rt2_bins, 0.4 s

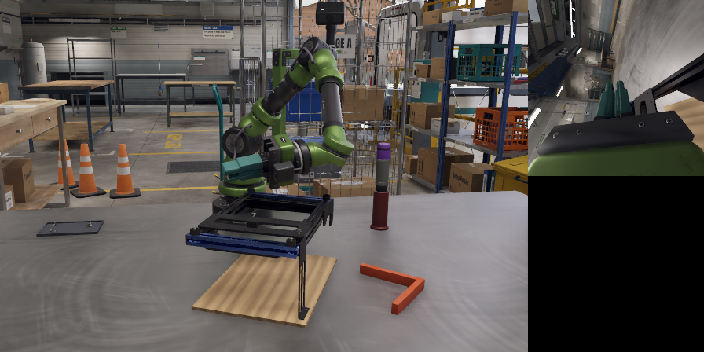R 246 -339 224, -61 -78 -15, -24 36 -90, 6. Camera 859 -1052 431, -58 78 -22, 80 60 0

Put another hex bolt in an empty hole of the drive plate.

0 161 135 123 153 177 145 255
